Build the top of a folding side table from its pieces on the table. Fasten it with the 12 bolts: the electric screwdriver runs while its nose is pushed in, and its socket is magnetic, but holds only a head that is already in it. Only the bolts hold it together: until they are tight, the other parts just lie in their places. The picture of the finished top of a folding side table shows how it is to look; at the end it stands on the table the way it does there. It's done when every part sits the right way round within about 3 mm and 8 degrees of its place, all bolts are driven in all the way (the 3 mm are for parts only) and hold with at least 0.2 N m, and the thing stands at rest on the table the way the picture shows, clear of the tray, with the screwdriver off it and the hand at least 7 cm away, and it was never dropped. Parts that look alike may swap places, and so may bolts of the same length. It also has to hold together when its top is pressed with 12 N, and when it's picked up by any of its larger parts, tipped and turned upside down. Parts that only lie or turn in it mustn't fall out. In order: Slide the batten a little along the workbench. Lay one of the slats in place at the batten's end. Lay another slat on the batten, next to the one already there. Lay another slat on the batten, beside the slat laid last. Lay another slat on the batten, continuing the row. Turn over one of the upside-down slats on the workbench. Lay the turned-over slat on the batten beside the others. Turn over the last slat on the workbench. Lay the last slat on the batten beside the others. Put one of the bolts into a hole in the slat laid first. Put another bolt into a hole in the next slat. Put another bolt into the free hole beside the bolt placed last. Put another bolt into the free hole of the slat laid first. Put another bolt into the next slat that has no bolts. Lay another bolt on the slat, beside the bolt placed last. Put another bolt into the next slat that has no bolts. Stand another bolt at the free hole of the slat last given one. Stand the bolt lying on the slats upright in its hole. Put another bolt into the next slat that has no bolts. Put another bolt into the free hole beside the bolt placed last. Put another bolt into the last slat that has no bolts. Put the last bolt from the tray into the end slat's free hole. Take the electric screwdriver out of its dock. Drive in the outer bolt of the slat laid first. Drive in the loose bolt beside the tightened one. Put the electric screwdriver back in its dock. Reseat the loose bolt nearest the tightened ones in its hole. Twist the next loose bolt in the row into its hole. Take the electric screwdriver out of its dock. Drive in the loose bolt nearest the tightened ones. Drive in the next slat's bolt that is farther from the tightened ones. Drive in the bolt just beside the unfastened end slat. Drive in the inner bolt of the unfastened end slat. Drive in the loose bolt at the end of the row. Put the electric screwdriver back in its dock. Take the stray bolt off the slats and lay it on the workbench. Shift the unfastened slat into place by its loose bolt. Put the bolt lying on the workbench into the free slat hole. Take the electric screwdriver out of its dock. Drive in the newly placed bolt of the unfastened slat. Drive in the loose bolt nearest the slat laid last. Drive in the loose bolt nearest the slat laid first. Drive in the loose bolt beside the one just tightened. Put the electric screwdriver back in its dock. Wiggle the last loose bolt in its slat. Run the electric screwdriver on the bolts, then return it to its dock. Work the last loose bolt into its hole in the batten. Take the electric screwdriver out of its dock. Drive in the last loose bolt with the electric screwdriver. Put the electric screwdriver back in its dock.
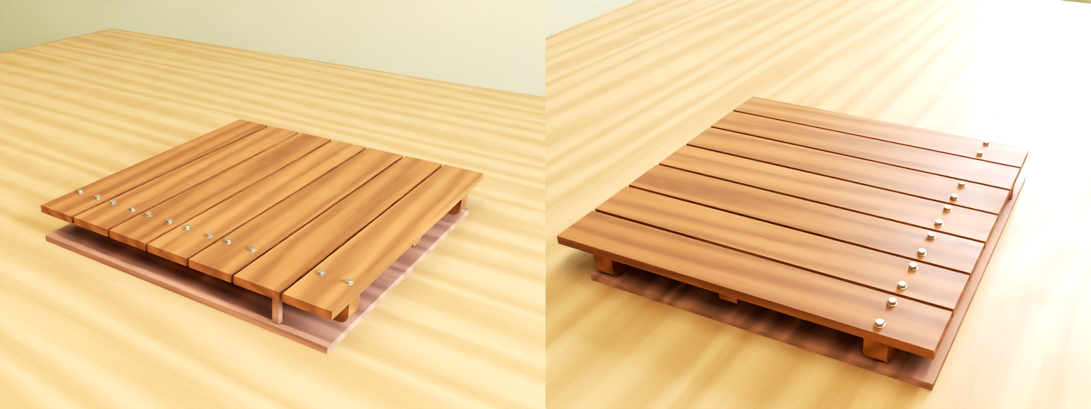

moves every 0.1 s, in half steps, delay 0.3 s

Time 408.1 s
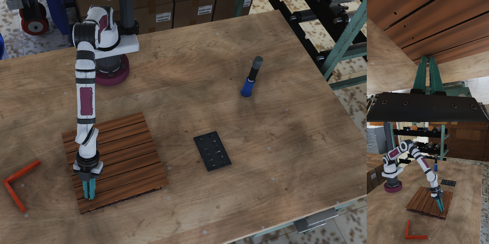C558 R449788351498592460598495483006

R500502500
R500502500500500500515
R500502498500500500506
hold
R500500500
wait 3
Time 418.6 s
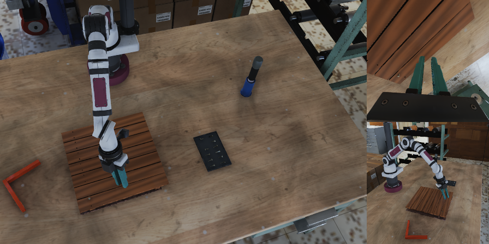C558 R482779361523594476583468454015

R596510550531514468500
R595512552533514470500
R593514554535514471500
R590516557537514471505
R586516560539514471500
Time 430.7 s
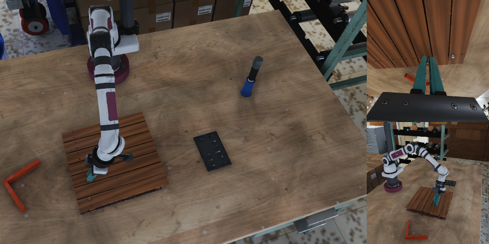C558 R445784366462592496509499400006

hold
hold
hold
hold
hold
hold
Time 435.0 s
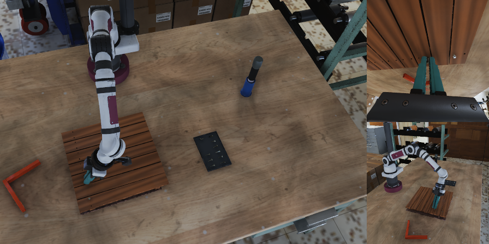C558 R444787366459591494509498400006

R500504500
R500504500
R500504500
hold
hold
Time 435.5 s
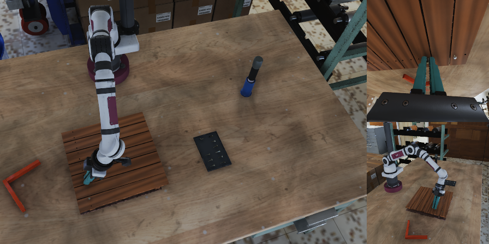C558 R444788366459591494509498400006

hold
hold
R500500500500500500514
R500502500500500500506
hold
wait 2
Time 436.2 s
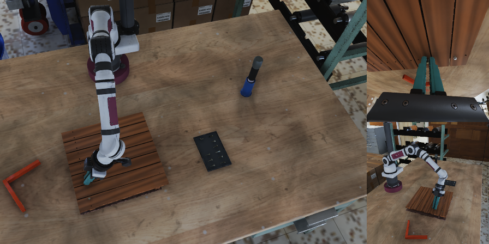C558 R444788366459591494509498400019

hold
hold
hold
hold
hold
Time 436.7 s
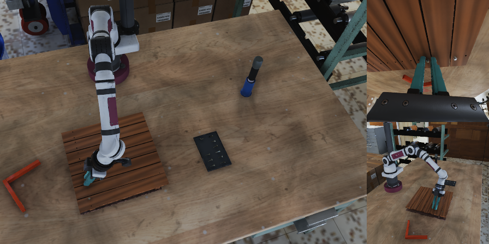C558 R444789366459591494509498400012

hold
hold
hold
hold
hold
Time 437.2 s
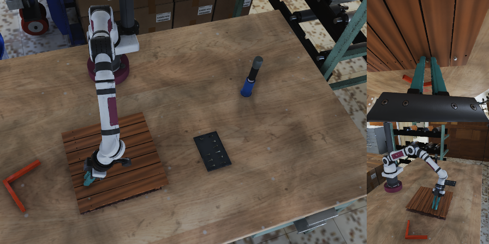C558 R444789366459591494509498400012

hold
hold
hold
hold
hold
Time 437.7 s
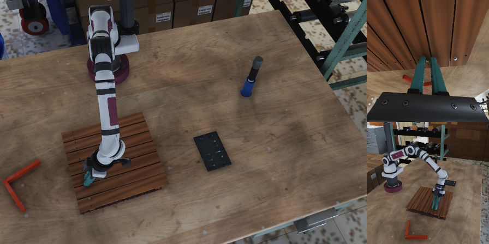C558 R444789366459591494509498400012

hold
hold
hold
hold
hold
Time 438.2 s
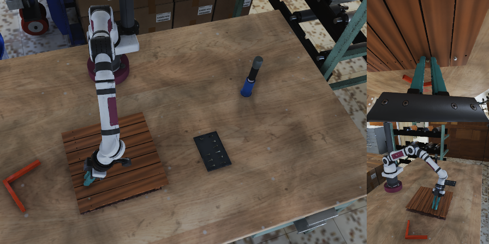C558 R444789366459591494509498400012

hold
hold
hold
hold
hold
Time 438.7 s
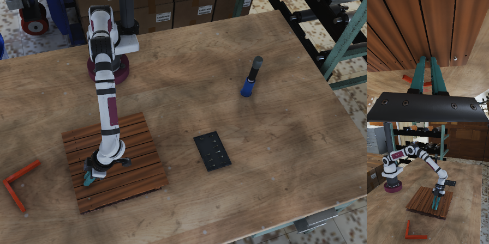C558 R444789366459591494509498400012

hold
hold
hold
hold
hold
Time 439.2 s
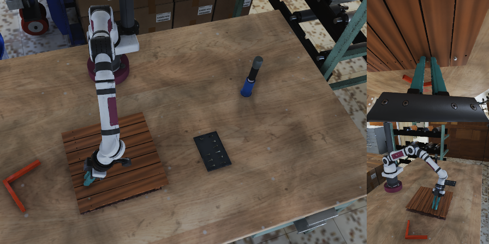C558 R444789366459591494509498400012

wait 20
R500498500
R500494498
R508486497
R518482497
R533480494498498498500
R547480489498498498505
R565482490498498498500
R582486491497498496503
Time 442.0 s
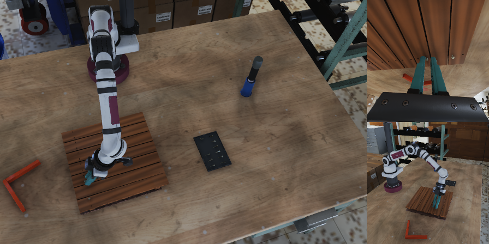C558 R447785365459591494510498400012

R592492493495498497500
R597496497495498497500
R602498504497496494500
R603500510499496494503
R602500514499496494500
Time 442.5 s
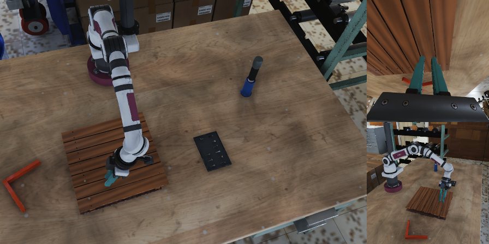C558 R468782363461592490511494401015

R601502518499496494504
R598504523499496492500
R597504529
R595506534501496494500
R594506538501496494500
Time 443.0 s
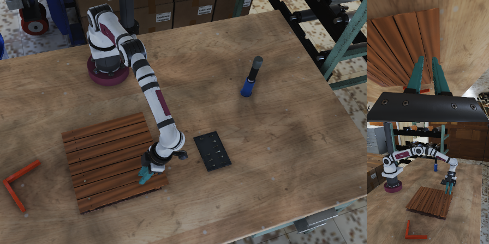C558 R495782368465593488515493401019

R591510544501496494500
R590512549503496493503
R587512553503496493500
R584512558503496495500
R582512560505496495500
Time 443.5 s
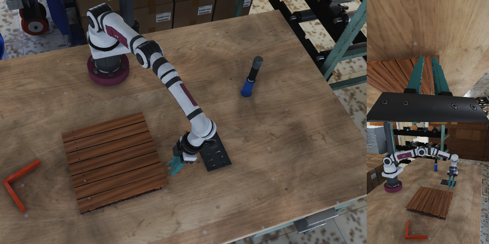C558 R521783379470595487518492402019

R578514563505496495500
R573516566505496495500
R569516569505496495500
R561518566505496495500
R550524560506496497500
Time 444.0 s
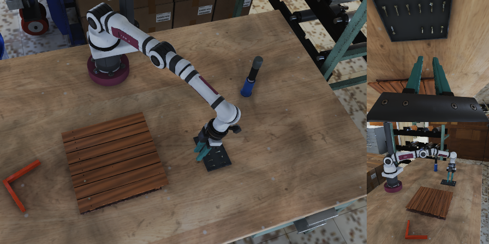C558 R542787395474596489521495402022

R537522548
R527520536504498497500
R516516523
R508512511
R503508504
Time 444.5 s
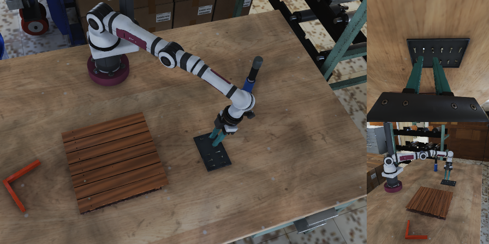C558 R556792412476597492524498403022

hold
hold
hold
hold
hold
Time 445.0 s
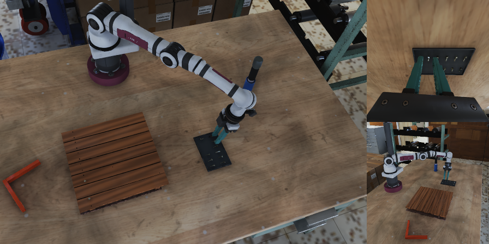C558 R557794414477597493525499403022

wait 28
R500500500500500500493
R498504498
R497508496500500500489
R497510496
R498512498
R498512500
R500510500
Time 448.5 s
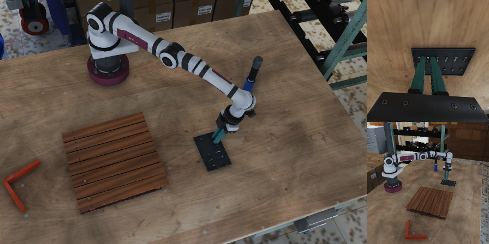C558 R557796413477597493525499403011

R500508500
R500506500
hold
R500504500500500500489
hold
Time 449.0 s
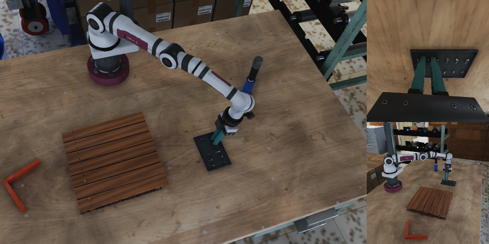C558 R557798413477597493524499403011

hold
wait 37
R500502500
R500498500
R497490496502500500500
R490484492506500499500
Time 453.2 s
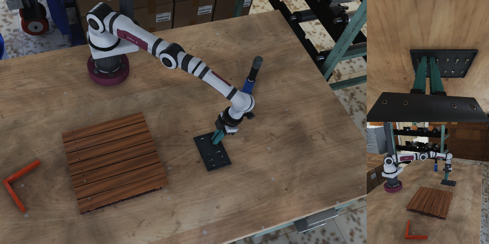C558 R557798413477597493524498403006

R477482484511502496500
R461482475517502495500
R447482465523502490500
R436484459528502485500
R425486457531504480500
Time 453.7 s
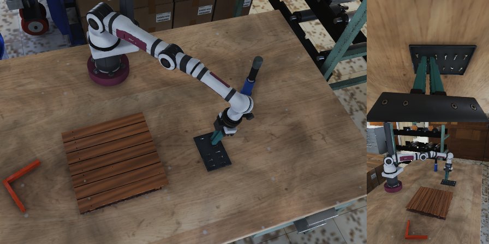C558 R553795410479598499524504403006

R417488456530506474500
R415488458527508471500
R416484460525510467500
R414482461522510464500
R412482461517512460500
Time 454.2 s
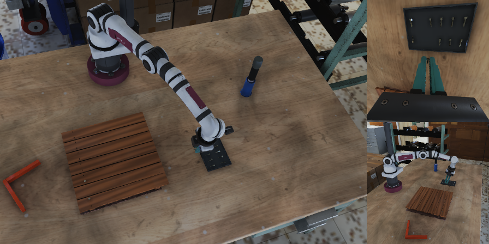C558 R534791398499597525523525406007

R412482463511516461500
R414482465507518460500
R413484467503522459500
R413484467499524460500
R409484470495526462500
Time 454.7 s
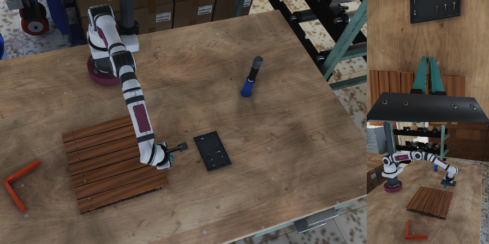C558 R511786388537585538522531408006

R407484470492528465500
R405486470488530468500
R402488473484532470500
R400492475483536473500
R399494480481536475500
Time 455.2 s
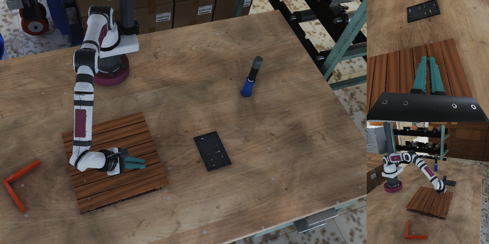C558 R487781378573566521508521403006

R399496484482536479500
R400498488483536485500
R407504492484534489500
R420512496486530492500
R439518499489524496500
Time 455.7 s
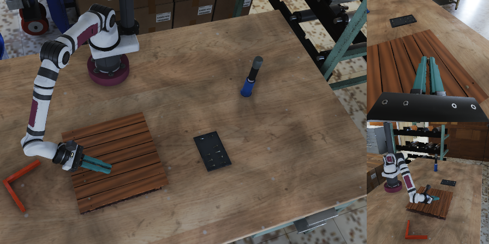C558 R460780372587546483478506403006

R459520499493516497500
R478518500496508499500
R492516501498504500500
R500512500
hold
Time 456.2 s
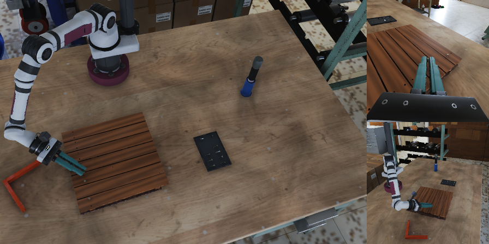C558 R442783371584538460457498410006

R500500500
hold
hold
hold
hold
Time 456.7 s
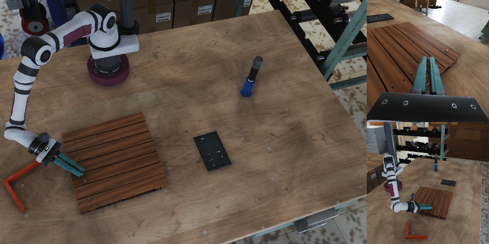C558 R442785371583538459456497410006

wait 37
R500504502502500500500
R499508504504500497500
R499510504504500497500
R498508502
R500504500
R502502500
R502504500
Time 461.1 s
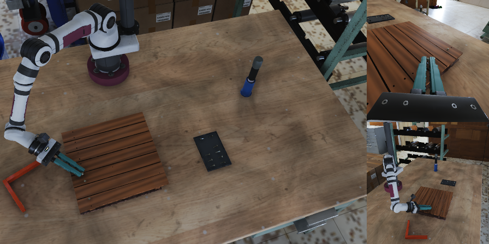C558 R442787372583537460456500410006

hold
R502502500
R500504500
hold
hold
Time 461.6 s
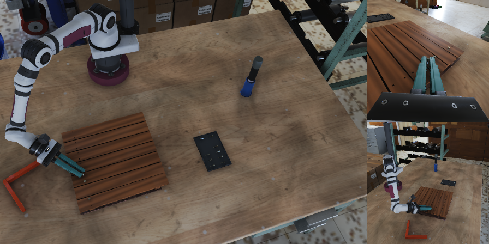C558 R442788372583537459456500410006

hold
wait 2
R498500500502500500515
R500502500500500500506
hold
hold
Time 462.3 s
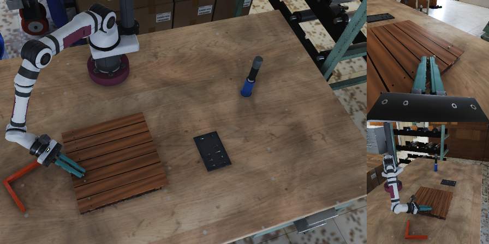C558 R442788371584537460456500410006

hold
hold
hold
hold
hold
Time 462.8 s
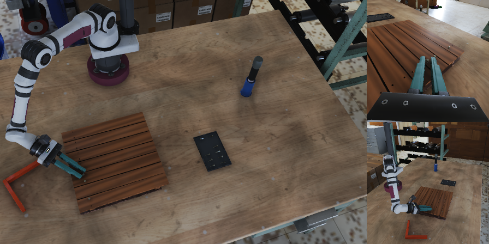C558 R442788371583537459456500410012

hold
hold
hold
hold
hold
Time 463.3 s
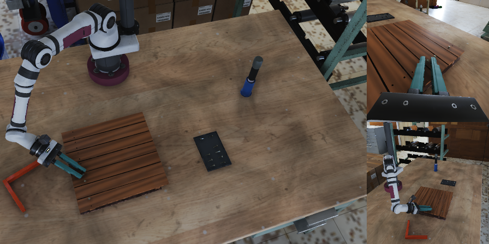C558 R442788371583537459456500410012

hold
hold
hold
hold
hold
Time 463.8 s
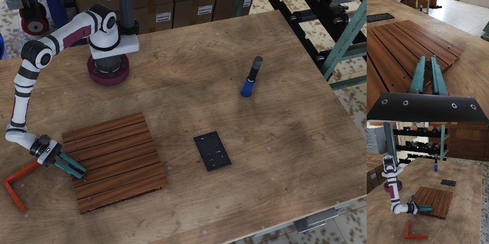C558 R442788371583537459456500410012

hold
hold
hold
hold
hold
